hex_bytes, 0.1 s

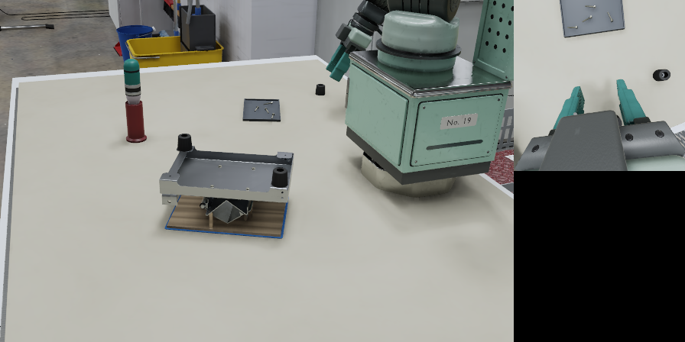R 208 481 1533, -47 88 -2, -5 -1 100, 52. Camera 591, 1 45 89, 100 -2 0

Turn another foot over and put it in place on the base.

70182579C7B187586671B
